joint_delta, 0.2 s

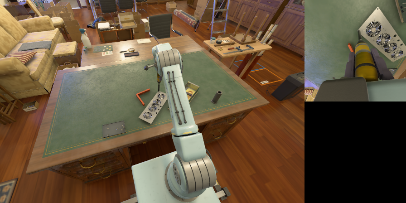R joints 5 58 -10 60 -11 74 48, 719 -112 932, -1 0 -100, -99 -10 1, 33. Torso joints 540. Base. Camera 13 162 1523, 62 -20 -76, -30 -95 0

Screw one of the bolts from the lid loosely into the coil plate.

R505500501504502496496467 B500500500
